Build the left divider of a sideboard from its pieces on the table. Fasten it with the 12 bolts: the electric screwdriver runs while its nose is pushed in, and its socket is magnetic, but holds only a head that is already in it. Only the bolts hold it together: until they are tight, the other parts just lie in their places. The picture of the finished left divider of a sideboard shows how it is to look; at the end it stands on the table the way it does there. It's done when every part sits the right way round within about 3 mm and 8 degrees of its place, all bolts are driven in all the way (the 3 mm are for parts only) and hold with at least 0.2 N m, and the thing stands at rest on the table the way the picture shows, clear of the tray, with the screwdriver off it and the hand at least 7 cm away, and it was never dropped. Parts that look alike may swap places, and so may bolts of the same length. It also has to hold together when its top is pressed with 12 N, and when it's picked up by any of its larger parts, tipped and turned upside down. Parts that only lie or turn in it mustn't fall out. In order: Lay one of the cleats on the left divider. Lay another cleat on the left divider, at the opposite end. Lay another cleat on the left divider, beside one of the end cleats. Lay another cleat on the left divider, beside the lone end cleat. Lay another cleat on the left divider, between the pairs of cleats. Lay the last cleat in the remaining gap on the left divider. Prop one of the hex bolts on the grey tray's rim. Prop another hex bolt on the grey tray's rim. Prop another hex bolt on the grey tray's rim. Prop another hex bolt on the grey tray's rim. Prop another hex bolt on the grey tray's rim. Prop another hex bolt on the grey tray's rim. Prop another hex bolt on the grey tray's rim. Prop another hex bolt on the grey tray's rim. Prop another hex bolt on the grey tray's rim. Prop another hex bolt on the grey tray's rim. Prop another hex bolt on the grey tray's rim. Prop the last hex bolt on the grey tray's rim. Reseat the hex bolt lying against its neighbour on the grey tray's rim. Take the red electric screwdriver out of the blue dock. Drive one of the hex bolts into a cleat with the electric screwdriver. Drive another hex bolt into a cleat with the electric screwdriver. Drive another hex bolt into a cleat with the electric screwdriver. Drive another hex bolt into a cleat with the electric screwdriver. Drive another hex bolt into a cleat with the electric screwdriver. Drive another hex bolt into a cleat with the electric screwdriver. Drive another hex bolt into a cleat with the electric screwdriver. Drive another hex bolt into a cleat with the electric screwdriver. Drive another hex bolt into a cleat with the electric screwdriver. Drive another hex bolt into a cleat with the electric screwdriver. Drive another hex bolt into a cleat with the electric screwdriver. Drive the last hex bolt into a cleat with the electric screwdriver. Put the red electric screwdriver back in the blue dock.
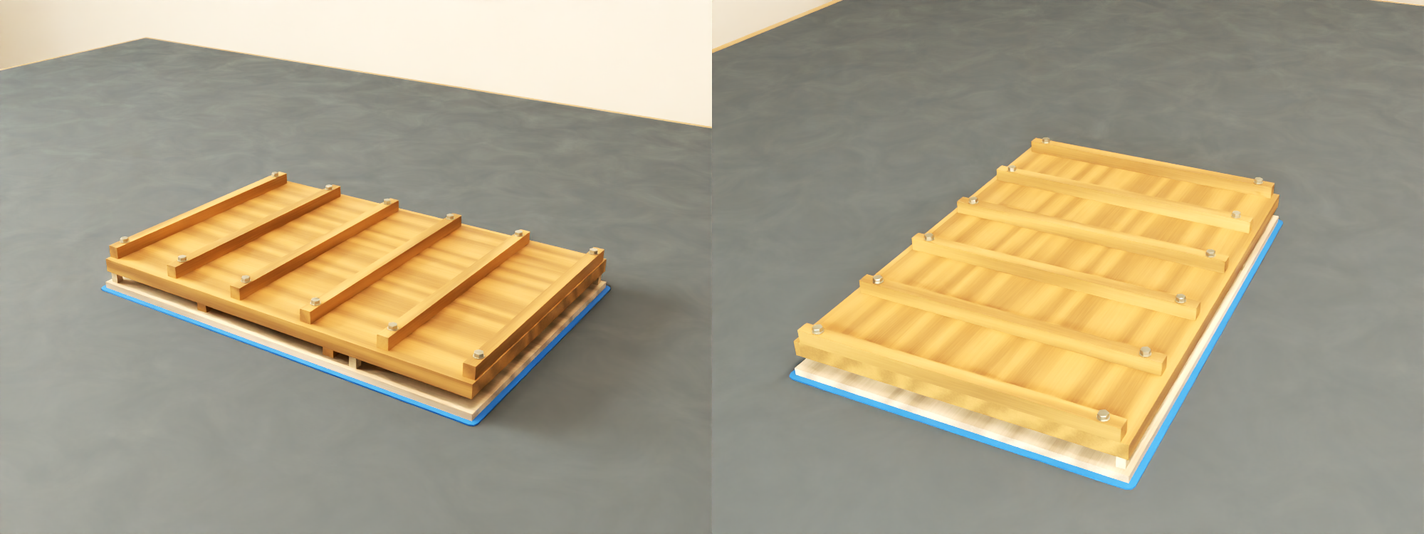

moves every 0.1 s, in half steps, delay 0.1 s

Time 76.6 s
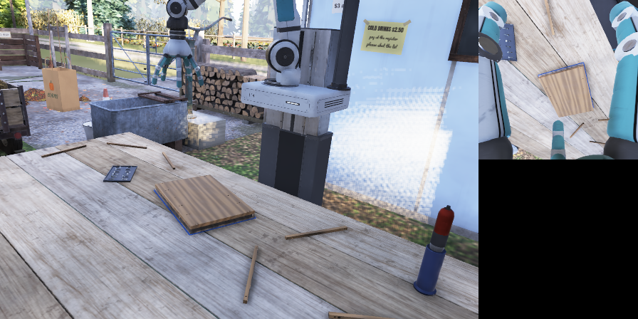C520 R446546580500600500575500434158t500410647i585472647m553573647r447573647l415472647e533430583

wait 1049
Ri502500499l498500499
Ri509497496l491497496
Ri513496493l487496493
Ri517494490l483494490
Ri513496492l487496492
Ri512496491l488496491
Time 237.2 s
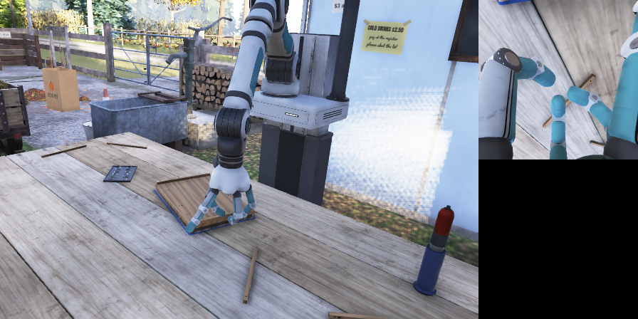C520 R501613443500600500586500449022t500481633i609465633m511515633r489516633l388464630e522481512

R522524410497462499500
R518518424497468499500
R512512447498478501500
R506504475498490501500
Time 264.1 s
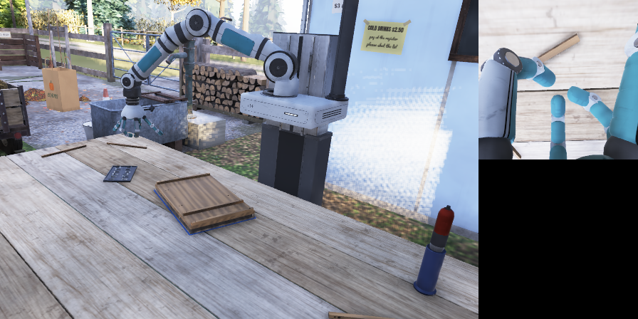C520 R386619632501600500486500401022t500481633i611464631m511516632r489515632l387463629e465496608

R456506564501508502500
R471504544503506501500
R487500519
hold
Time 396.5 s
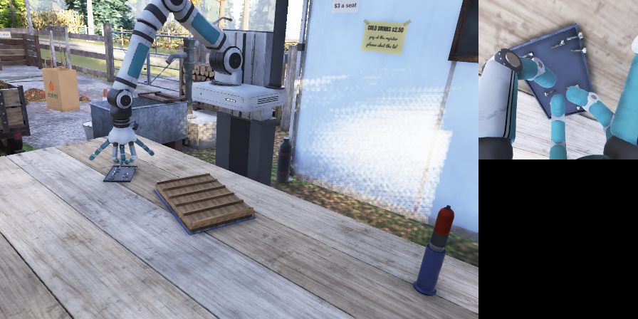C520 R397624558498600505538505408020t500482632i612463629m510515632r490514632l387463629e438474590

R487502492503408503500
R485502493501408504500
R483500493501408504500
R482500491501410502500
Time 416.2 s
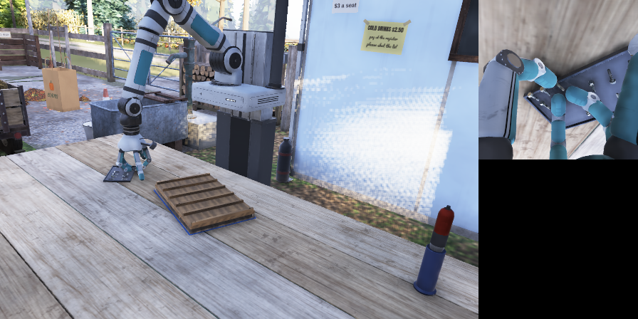C520 R406632560500600500402500479018t500483633i613464629m510514632r490514633l389464631e437476588

hold
hold
hold
R503496503
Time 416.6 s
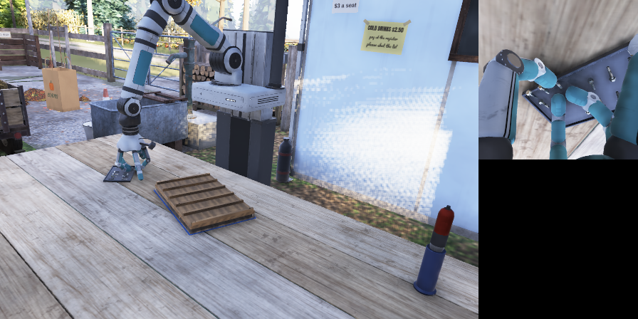C520 R405632560500600500402500479018t500483633i613464629m510514632r490514633l389464631e436476589

R505496502
hold
hold
R501498502
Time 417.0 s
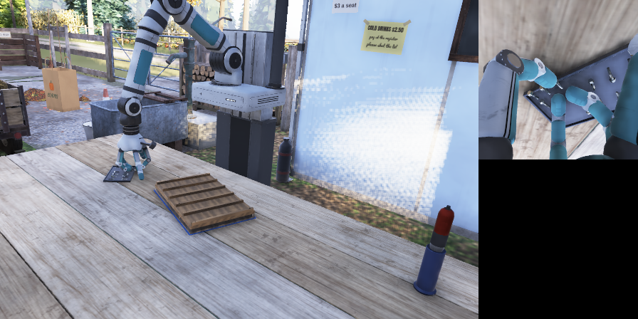C520 R406631560500600500402500479018t500483633i613464629m510514632r490514633l389464631e437476589

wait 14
R501492502t500499500m501501500r499501500
R501472504
R496454508500498500500l498499498
R481454517500490500500
R462468530500480500500
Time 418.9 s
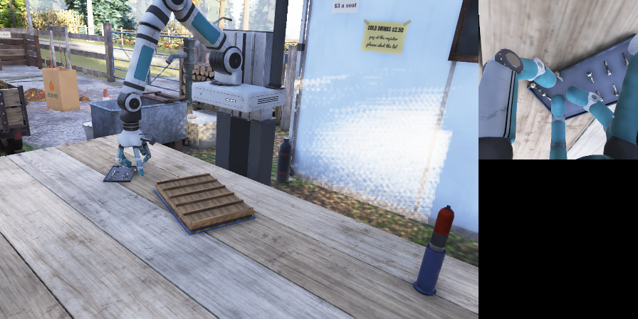C520 R405626560500600500402500478020t500482633i613464629m511515632r489515633l388464630e439472591

R440492546500470500500l500500499
R426512557500464500500
R434516554500466500500
R450510540500474500500
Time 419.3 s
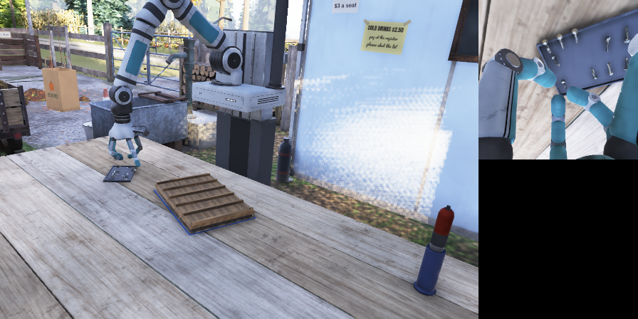C520 R395623568500600500408500462020t500482633i613464629m511515632r489515633l388463630e433472598

R475504521501486502500l500500501
R494500506
Rl500500501
hold
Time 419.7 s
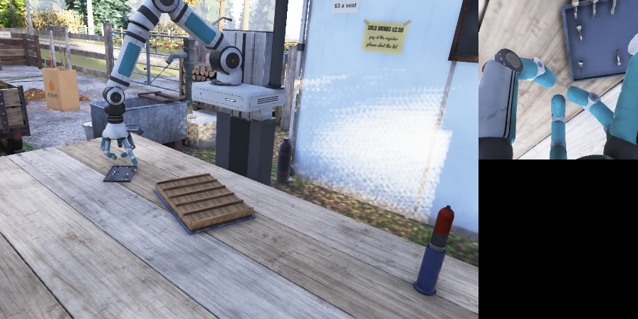C520 R386625575500600500415500447020t500482633i613464629m511515632r489515633l387463629e429474601

hold
hold
Rl499500499
hold
hold
Rl498499498
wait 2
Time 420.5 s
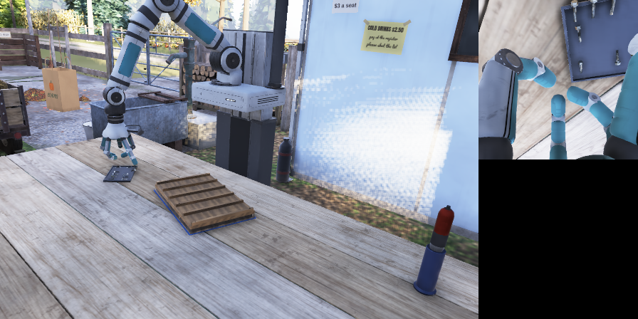C520 R387625575500600500415500448020t500482633i613464629m511515632r489515633l388464630e430474601

Rl499500499
hold
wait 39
R505504496
R514514480500498500500
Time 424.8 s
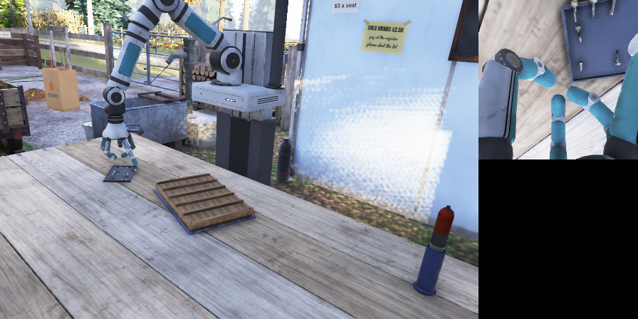C520 R387625575500600500415500448020t500482633i613464629m511515632r489515633l387463629e430474601

R519522470
R515520476
R508514487
R502510495
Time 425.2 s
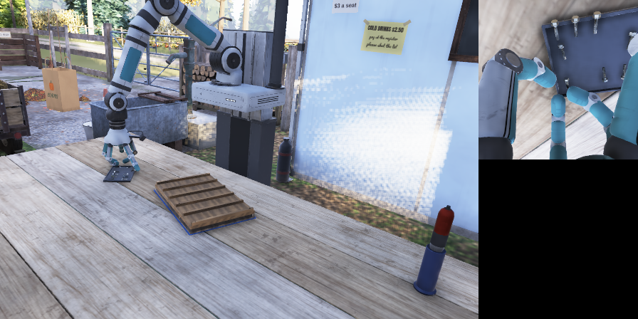C520 R390630570500600500415500447020t500482633i613464629m511515632r489515633l387463629e430477596

R501508497
R500506500
R500504500
hold
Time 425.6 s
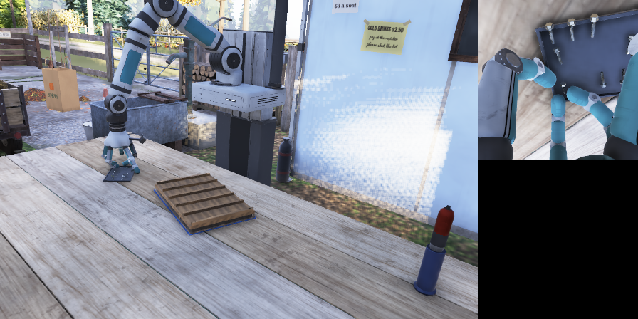C520 R390632568500600500415500447020t500482633i613464629m511515632r489515633l387463629e429479595

hold
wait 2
R501498502500498500500
Rt500501500r501499500
Rt500505500m498497500r503496500
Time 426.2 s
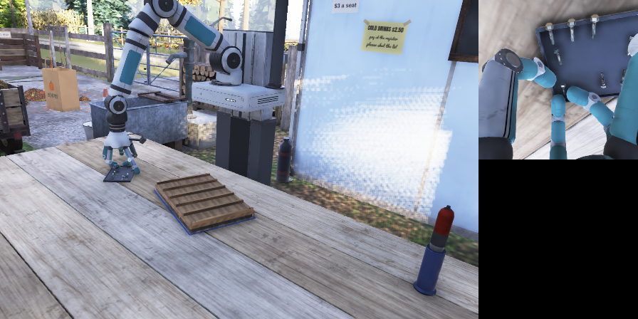C520 R390632568500600500416500446020t500482633i613464629m511515632r489515633l387463629e429479595

Rm497496500
Rt500505500r503496500
Rt500505500m497496500r503496500
Rt500505500m497496500r503496500
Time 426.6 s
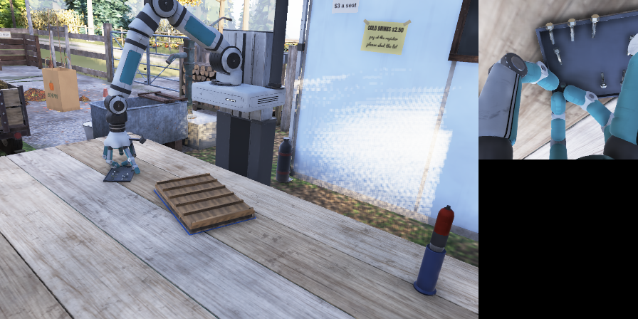C520 R390632568500600500416500446011t500487633i613464629m508511632r492511633l387463629e429479595

Rt500505500m497496500r503496500
Rt500505500m497496500r503495500
Rt500505500m496496500r504495501
Rt500501500m495495501r504495501
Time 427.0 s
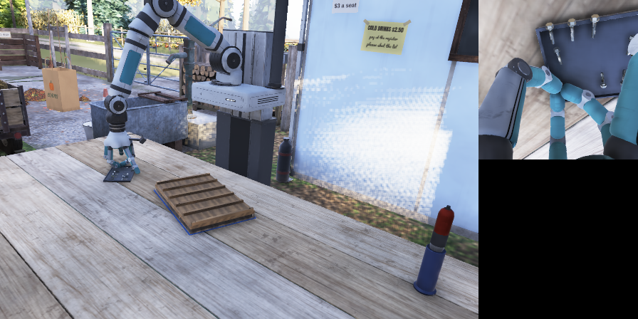C520 R390632568500600500416500446002t500493633i613464629m507508634r494507634l387463629e429479595

Rt500502497m497499497r502499497l502500501
Ri497501502m497499496l504501504
Rt500505497i496501504m496498496r504498496l506502505
Ri495501504l506502505
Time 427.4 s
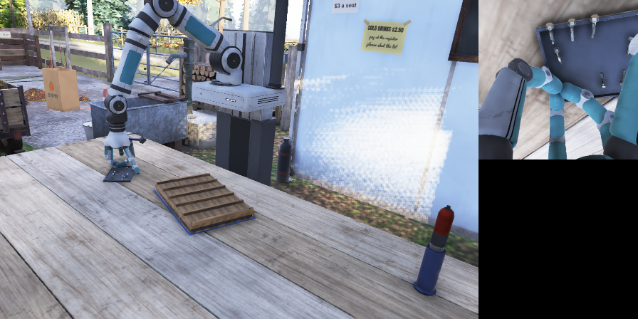C520 R390632568500600500416500446000t500493632i611464631m507507633r494506633l389464631e429479595

Ri494502505
R505500496l505502504
R509502489i495502503
R512502485i496501502
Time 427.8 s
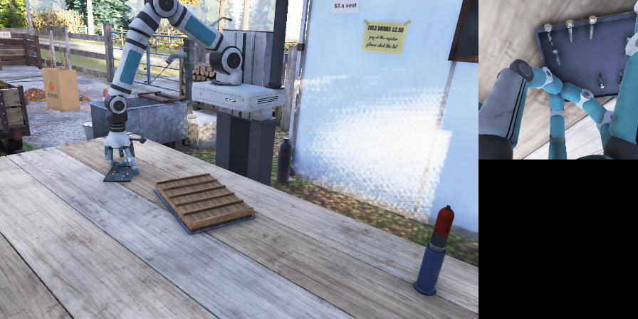C520 R390632568500600500416500446000t500494633i605466636m507507634r494506634l395466636e429479595

R512500485i497501502l502501501
R512500485
R512500485t500504497
R509500490
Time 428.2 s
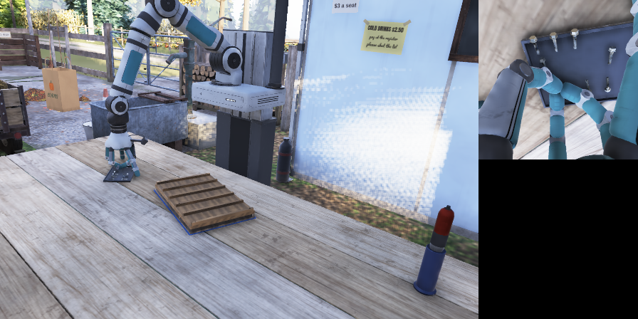C520 R393632564500600500416500446000t500494633i602467638m507507634r494506634l398467638e431479593

hold
hold
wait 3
Rt500502499m498499499r502498499
Rt500499500m500499500r500499500
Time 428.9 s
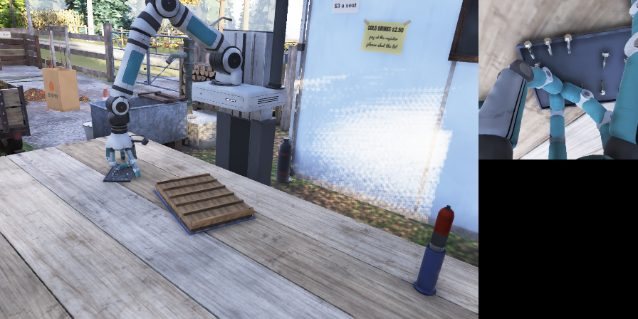C520 R393632563500600500416500446000t500494633i601467638m507507634r494506634l398467638e431479592

Rm500501500r500501500
Rt500497499i504499497m501502499r499502499l496499497
Rt500497499m501503499r499503499
R501500502t500496499i505498497m501503499r499503499l496498497
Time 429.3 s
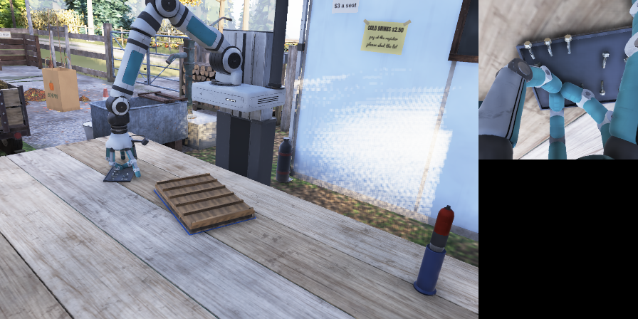C520 R394632563500600500416500446003t500492633i603467637m508507634r493506634l397467637e431479592

Rt500494500i506498496m502505500r498505500l495498496
Rt500492500i506498495m503507499r496507500l495498496
Ri504499496m502505499r497506500l495498496
Ri503499497l496499497
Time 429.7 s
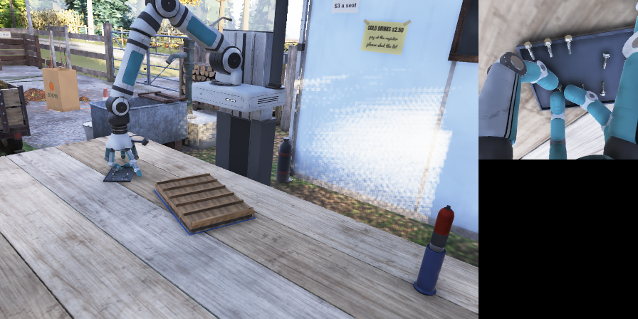C520 R394632563500600500416500446015t500485633i609464633m510513633r491512633l392465633e431479592

Rl497499497
hold
R501496502
R501492502i504499496
R501492502
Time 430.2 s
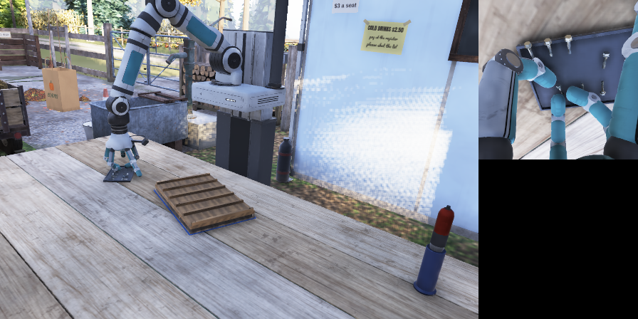C520 R393632563500600500416500446020t500482633i610464632m510515632r489515633l388464629e431479592

hold
R501498502i502499498
hold
Rl500500501
Ri504499496
Rl499500500
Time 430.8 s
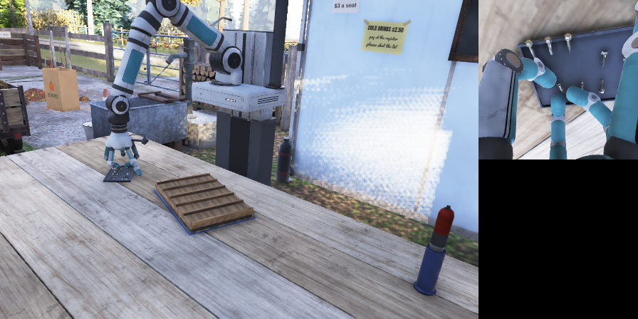C520 R393631563500600500416500446020t500482633i610464632m510515632r489515633l387464629e431478592

hold
hold
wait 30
R501498502499504498500
R500490500501520496500
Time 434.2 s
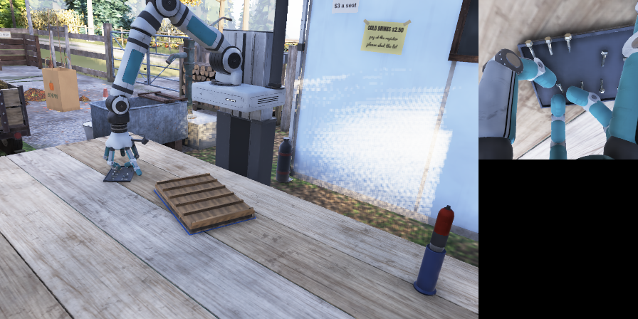C520 R393631563500600500416500446020t500482633i610464632m510515632r489515633l387464629e431478592

R500484500499538492500
R498490501497556486500
R499502503499564484500
R501510502499542490500
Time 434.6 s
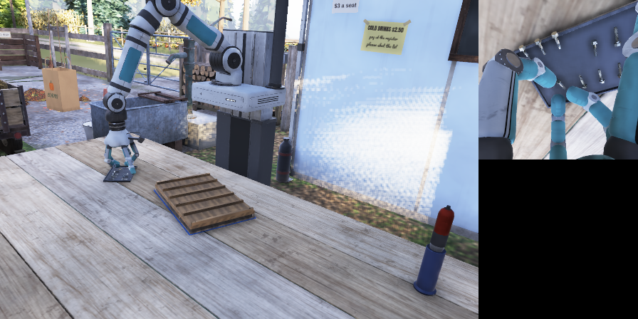C520 R393629563506600499405505471020t500482633i610464632m510515632r489515633l387464629e430478594

R500514500499514496500
R501510502
R501508502
R501504502
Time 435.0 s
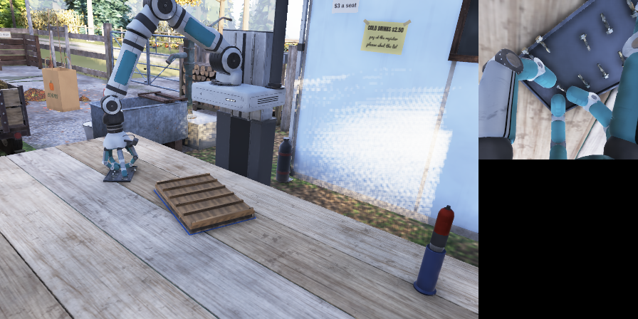C520 R394632563511599497401510489020t500482633i610465632m510515632r489515633l387464629e428481594

R502504499
hold
hold
hold
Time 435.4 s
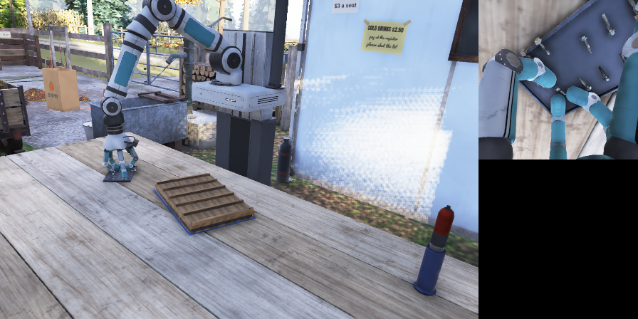C520 R394633562511599497401510489020t500482633i610465632m510515632r490514632l387464629e428482593

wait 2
Ri503499497
Rt500504500m498497500r502497500
Rt500505500m497496500r503496500
Rt500505500
Rt500505500m497496500r503496500
Rt500505500m497496500r503496500
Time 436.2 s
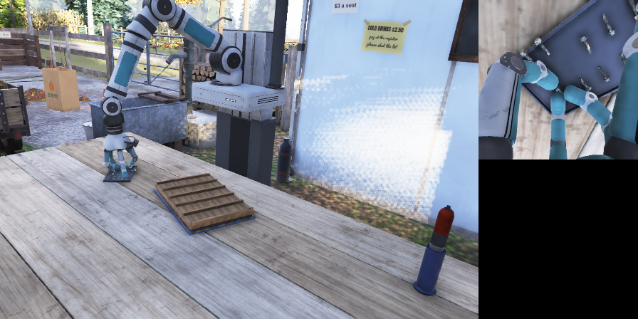C520 R394633562511599497401510489012t500487633i610464632m508512633r492511632l387464629e428482593

Rt500505500m497496500
Rt500505500m500501500r503496500
Rt500500499m500501500r504496501
Rt500499499r505496501
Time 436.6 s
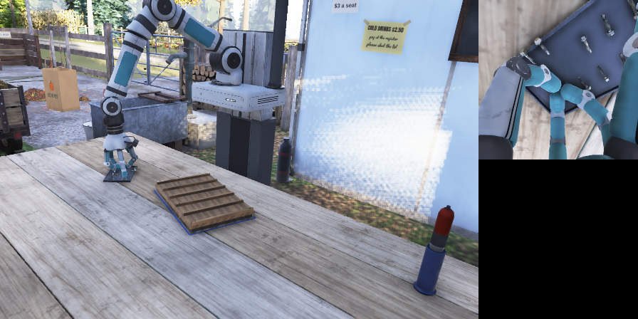C520 R394633562511599497401510489004t500491633i610464631m507508633r493508633l387464629e428482593

Rt500502499i502499498m497497499r501500499l501500500
Rt500503499i499500500m497497498r501501498l503500502
R501500502i498500501l504501503
Ri498501502r501500498l502501502
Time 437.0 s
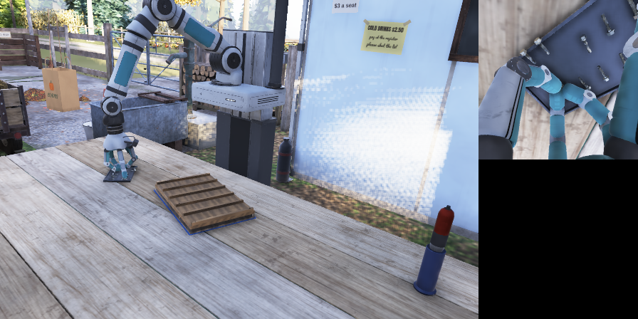C520 R394633562511599497401510489001t500493632i610464632m508509633r495505633l390464632e428482593

Rm497499498
R501496502i501500499l499500499
R501478504r502500499
R507460502501502502500
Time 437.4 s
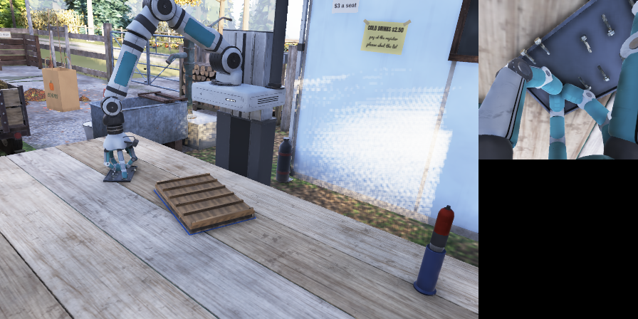C520 R394633562511599497401510489001t500494632i607465635m507509633r494506633l393466635e428482594

R537464498503510508500i498500502
R564482495505518515500i496501503
R563498493505516515500i497501502
R547506495503512509500i499500501
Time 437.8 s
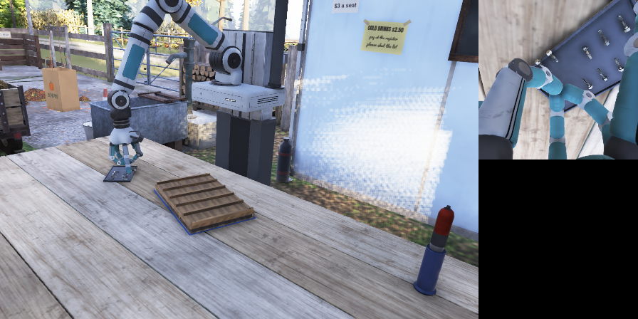C520 R401627562504600498400504496001t500494632i605466636m507509633r494506633l397467638e435474593

R523506499i499500501m497499498
hold
R501498504500500500500i501500499
Ri503499498r503501499
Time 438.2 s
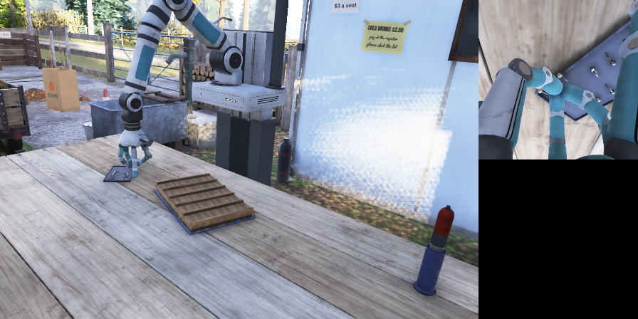C520 R407628561500600500400500502001t500494632i604466637m507509633r494506633l397467638e438473591

hold
Ri500500499
hold
Ri499501501
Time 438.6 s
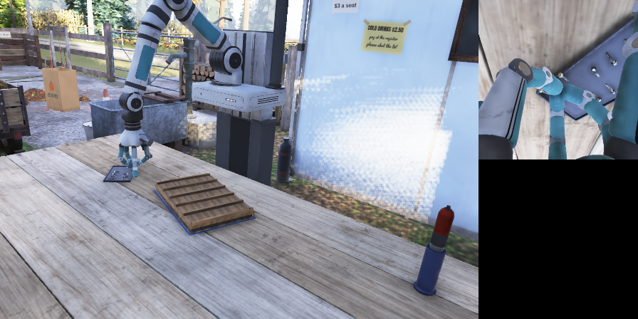C520 R407628561500600500400500502001t500494632i606466636m507509633r494506633l397467638e439472591

Ri497501502
hold
Ri497501502
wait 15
R500500500
R504506488
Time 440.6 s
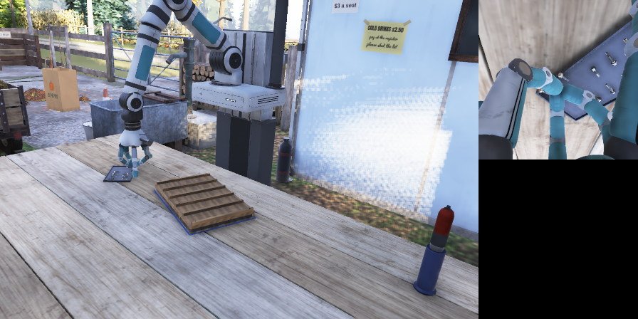C520 R407628561500600500400500502001t500494632i601467638m507509633r494506633l397467638e439473591

R508512474
R507514477
R504514488
R503512497
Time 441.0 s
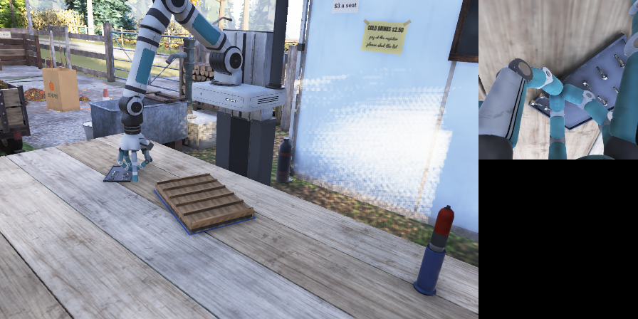C520 R408630557500600500400500502001t500494632i601467638m507509633r494506633l397467638e439475587

R502508499
R501504502
R501504502
hold
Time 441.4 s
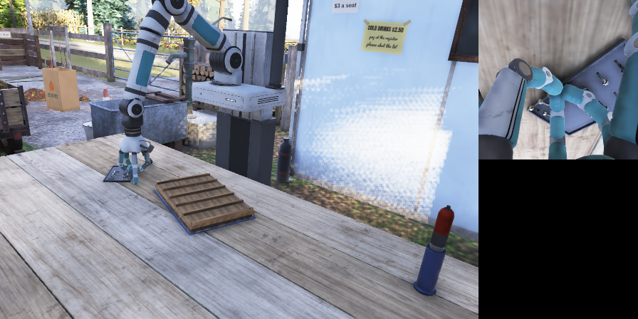C520 R408632556500600500400500502001t500494631i601467638m507509633r494506632l397467638e438477586

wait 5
Rm498499499r501500500l498499499
Rm500499500r500499500l499500500
Rt500499500m500501500r500501500
Rm501501500r499501500
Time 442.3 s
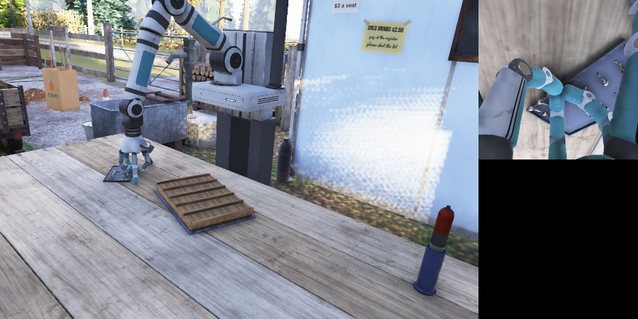C520 R408632556500600500400500502001t500494631i601467638m507509632r494506632l396466637e438477586

Rt500498500m501502500r499502500
Rt500498500r499502500
Rt500494500i501500500m503505500r497506500
Rt500491501i506498496m505507501r496508501l494498495
